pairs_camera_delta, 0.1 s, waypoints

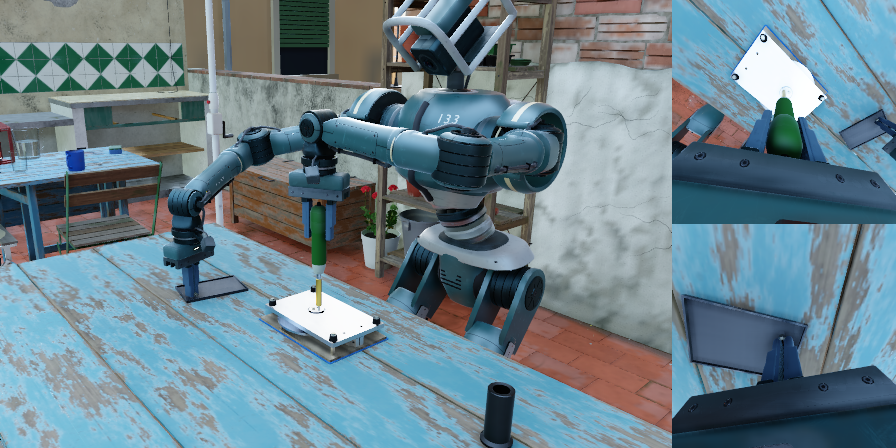R -331 152 1365, -1 96 29, -54 24 -80, 3. L -34 17 1176, -1 96 28, -94 -11 32, 34. Base. Camera 567, 1 -96 -30

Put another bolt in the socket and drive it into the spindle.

R: position x=+0 y=+0 z=+0 rotation rx=+0.2 ry=+0.0 rz=-0.1 grip=-3 | L: position x=+2 y=+5 z=+0 rotation rx=-0.2 ry=-0.1 rz=+0.1 grip=-34 | base forward=+0 left=+0 turn_left=+0.0
